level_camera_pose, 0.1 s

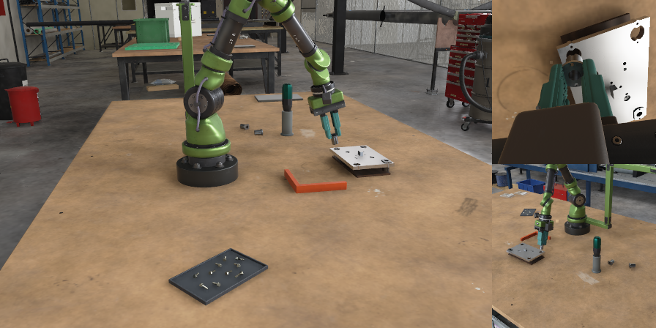R 254 356 1347, 25 97 5, 96 -25 11, 19. Camera 1199, -1 32 95, 100 2 0
R563589587525597505596475511019

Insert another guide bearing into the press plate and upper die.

R564590587527596505595473517000
